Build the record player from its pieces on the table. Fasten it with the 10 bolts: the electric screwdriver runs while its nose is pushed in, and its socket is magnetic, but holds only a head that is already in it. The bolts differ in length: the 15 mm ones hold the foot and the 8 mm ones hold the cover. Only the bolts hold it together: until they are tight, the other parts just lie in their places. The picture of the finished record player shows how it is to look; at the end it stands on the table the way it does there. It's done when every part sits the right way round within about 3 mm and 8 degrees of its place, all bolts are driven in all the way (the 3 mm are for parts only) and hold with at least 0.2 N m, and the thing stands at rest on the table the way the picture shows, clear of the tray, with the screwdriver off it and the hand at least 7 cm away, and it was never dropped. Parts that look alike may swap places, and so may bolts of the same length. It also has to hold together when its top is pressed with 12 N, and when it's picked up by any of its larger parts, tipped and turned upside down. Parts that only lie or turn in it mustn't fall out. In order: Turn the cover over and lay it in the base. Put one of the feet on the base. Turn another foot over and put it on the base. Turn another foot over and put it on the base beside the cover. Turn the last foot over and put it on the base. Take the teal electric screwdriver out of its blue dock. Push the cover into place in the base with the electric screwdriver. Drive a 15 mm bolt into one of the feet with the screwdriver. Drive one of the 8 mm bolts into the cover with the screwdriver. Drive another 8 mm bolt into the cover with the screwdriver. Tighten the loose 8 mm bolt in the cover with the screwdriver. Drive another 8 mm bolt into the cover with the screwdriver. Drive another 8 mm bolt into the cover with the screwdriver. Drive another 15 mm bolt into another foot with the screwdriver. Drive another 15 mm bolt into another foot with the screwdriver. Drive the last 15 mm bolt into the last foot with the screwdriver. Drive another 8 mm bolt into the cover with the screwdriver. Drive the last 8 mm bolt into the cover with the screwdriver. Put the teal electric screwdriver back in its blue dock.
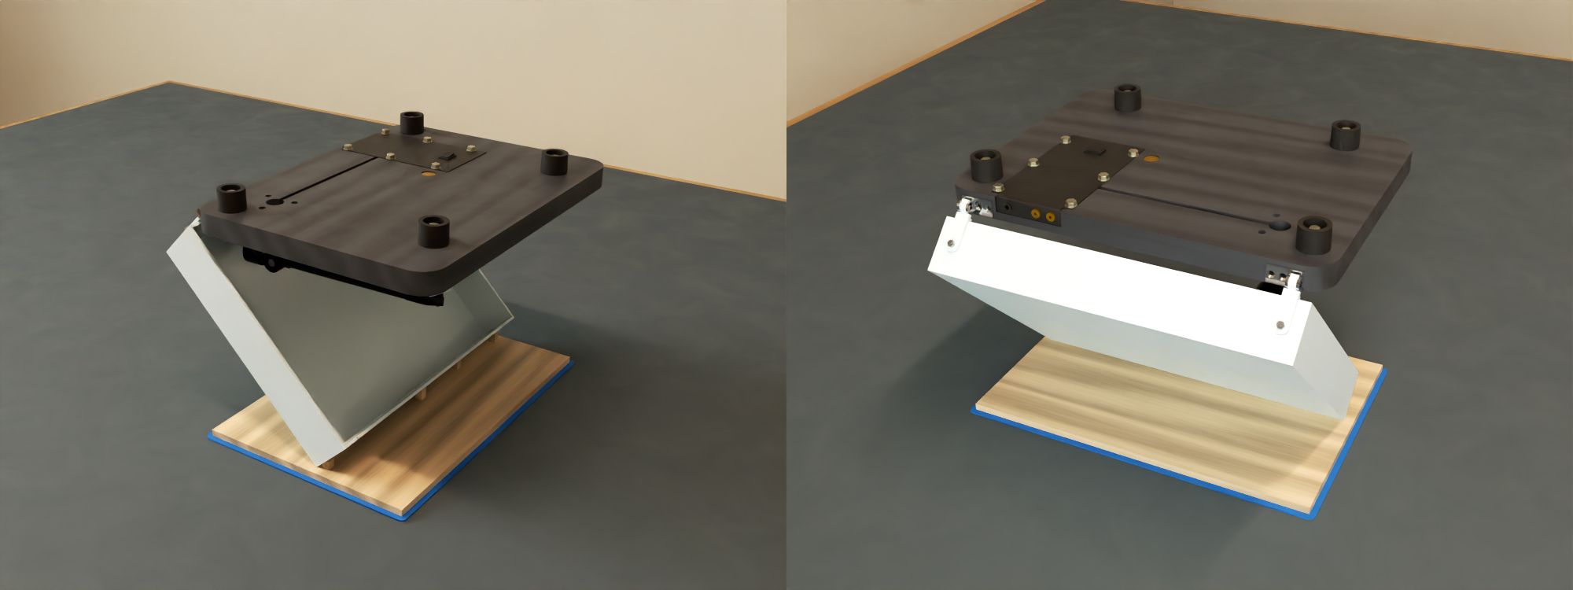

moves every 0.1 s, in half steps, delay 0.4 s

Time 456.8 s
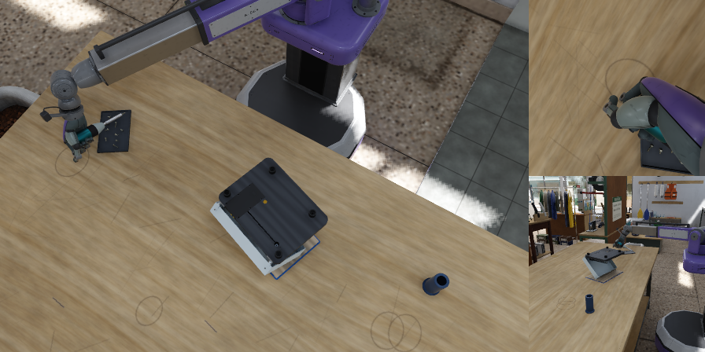C567 R361814399549552430436576512000t537565602i519532574m506529574r492525570l478529572e379766445

R544458472491494506500
R558450462490492509500r501503481
R567446454486490510500
R576444450485488512500t497501500
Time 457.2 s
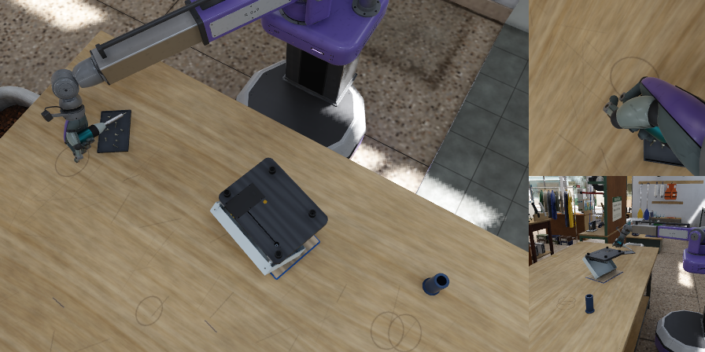C567 R363811397549552430435575510000t537566601i519532574m506529574r492525570l478529572e381764444

R582444448485488512500
R584446449484488510500
R584448449482488511500
R587450451482488511500r500503482
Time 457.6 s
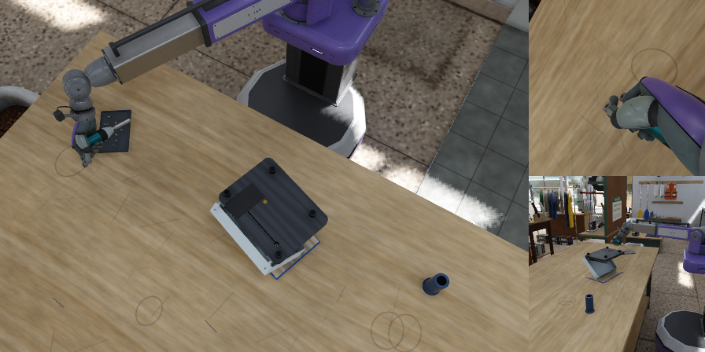C567 R375801388550549429430571499000t537566601i519532574m506529574r492525570l478529572e391758441

R585450451482488509500
R585448451482488509500
R584446449482488509500
R585448451482486509500
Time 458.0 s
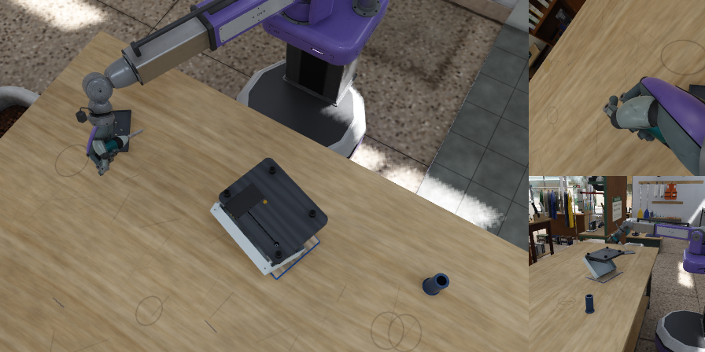C567 R392791378552545427424564485000t537565601i519532574m506529574r492525570l478529572e407753436

R583450452482486509500t498501499r499502481
R582448450482486509500
R584446448481486507500l503499475
R583446446481486507500
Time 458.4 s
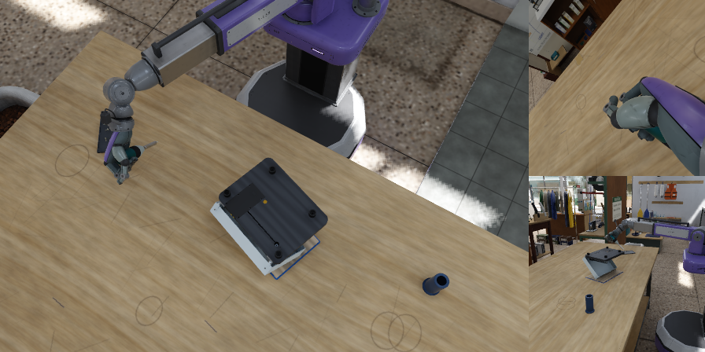C567 R409781367555539426422556471000t537565601i519532574m506529574r492525570l478529572e421750431

R581448446482486509500
R582448448482486509500
R584448448482486509500t497502500r500503482
R586446447482486509500
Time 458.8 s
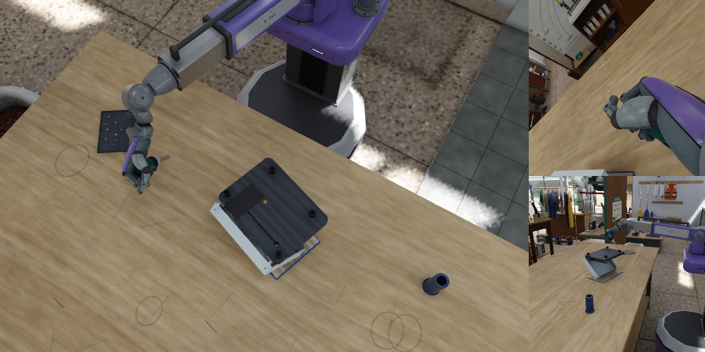C567 R426771356561532427423546456000t537565601i519532574m505529574r491525570l478529572e433746426

R583446446482486509500l504500475
R581446446480486509500
R584448448479488507500t498502500r501503482
R584448449481488507500
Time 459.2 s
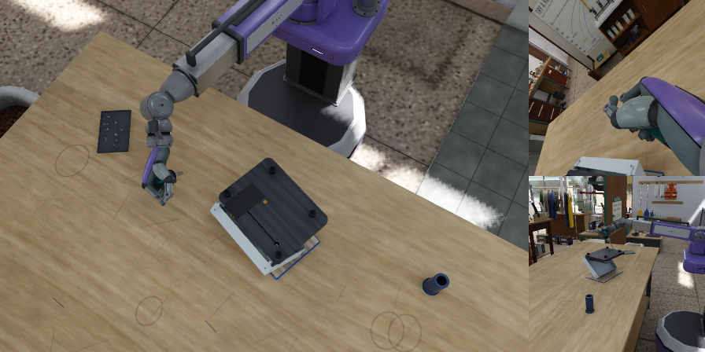C567 R443761345565527429425535444000t537565601i519532574m505529574r491525570l478529572e445743418

R586448449481490507500
R585448451481490505500
R587450451482492503500
R586456455482492501500
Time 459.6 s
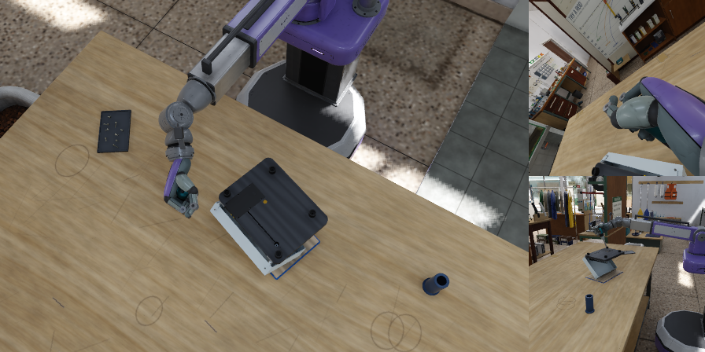C567 R459751333570522432429522433000t537565602i519532574m505529574r492525570l478529572e456740410

R588460457484494500500
R594462457483496498500r500503481
R595464461484496496500
R592470464486496495500t497502499
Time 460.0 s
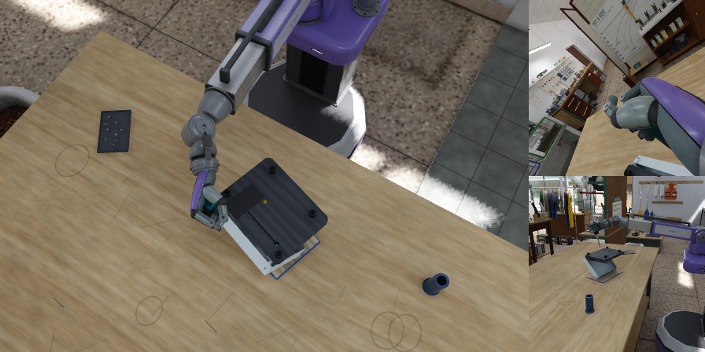C567 R477741323574515435433511427000t537565602i519532574m505529574r492525570l478529572e467737401

R585476468488498495500
R572484473490500494500
R557492481493500496500r499502482
R540498488495500497500
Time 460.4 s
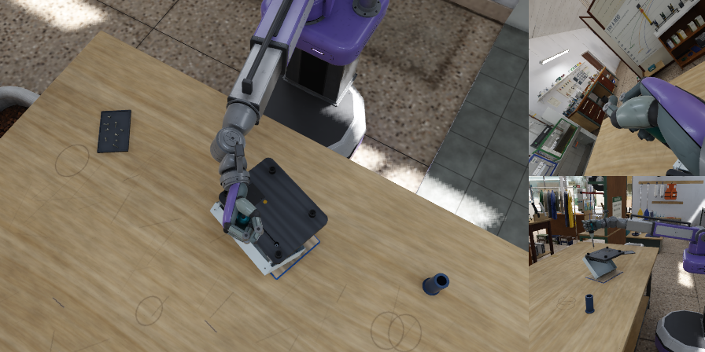C567 R496734313577506436436503423000t537565602i519532574m505529574r492525570l478529572e481736392

R527502493495500497500
R514504498
hold
R499500502t497501499
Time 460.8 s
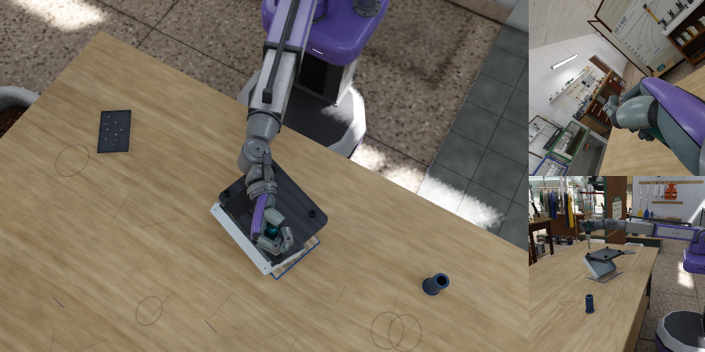C567 R510731308577500436436500423000t537565602i519532574m505529574r492525570l478529572e494737386

hold
Rr500503482
R499496504500500502500
Rm500500499
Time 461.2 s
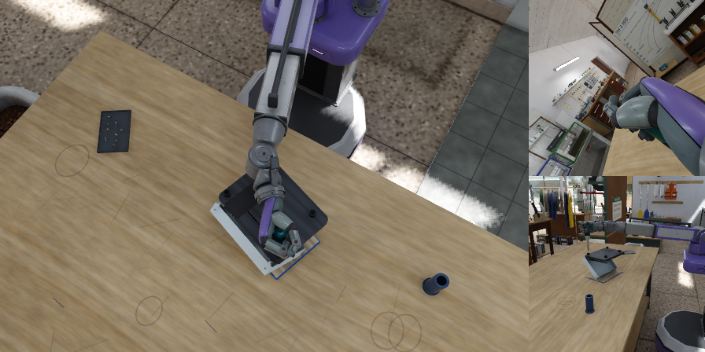C567 R513732307577497436436500423000t537565602i519532574m505529574r491525570l478529572e497740385

hold
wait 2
Rm500500498
Rt497501500r501503481
hold
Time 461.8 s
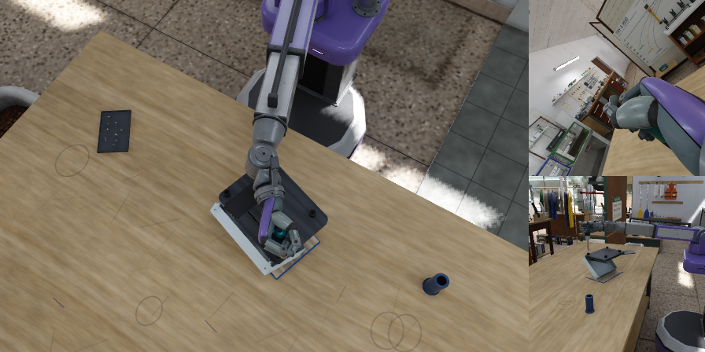C567 R513733307577498436436499423000t537565601i519532574m505529574r492525570l478529572e497740385

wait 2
Rt497501501
hold
Rr500503482
Rt497502500
hold
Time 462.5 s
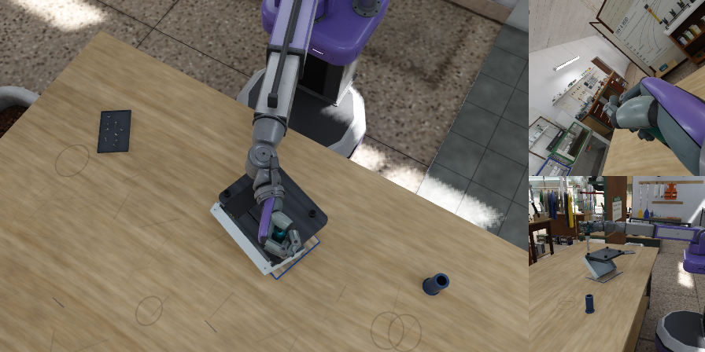C567 R513733307577498436436499423000t537565602i519532574m505529574r492525570l478529572e497740385

Rt497502499
R499496502
R496498501
R494498501t497502499r499502481
hold
R499498502
R500500502t497502499
R501502504
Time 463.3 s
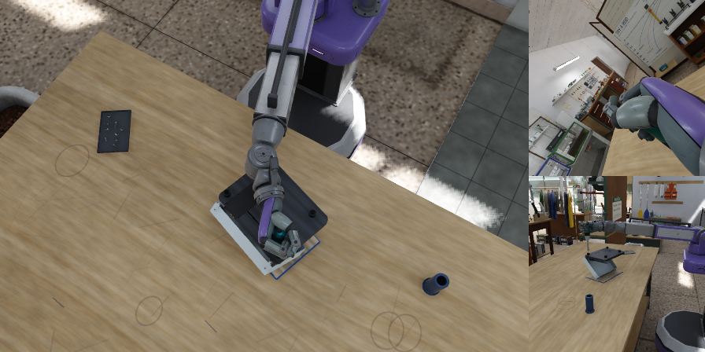C567 R512733306577498436436499423000t537565602i519532574m505529574r492525570l478529572e497740385

R499502504
R499502504r500503482
R499502502
R499502502m501500498
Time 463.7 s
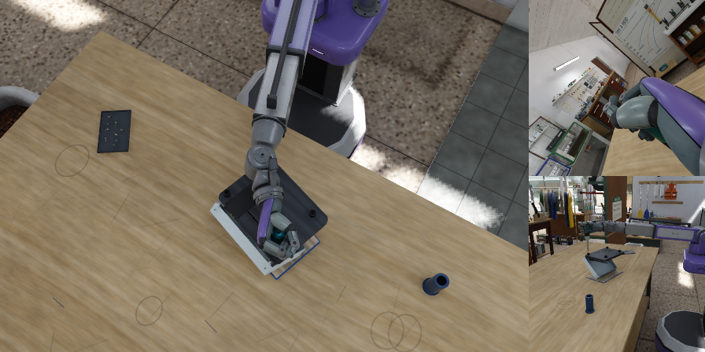C567 R512733306577498436436499423000t537565601i519532574m505529574r491525570l478529572e496740385

R499502502
R499504502
R500506502
R500506502m500500498l504499474
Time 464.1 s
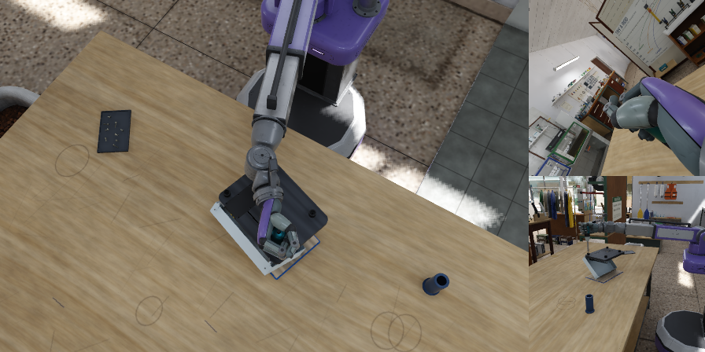C567 R512734306577498436436499423000t537565601i519532574m505529574r492525570l478529572e496741385

R499504504l504499475
R499502504r501503482
R499502504
hold
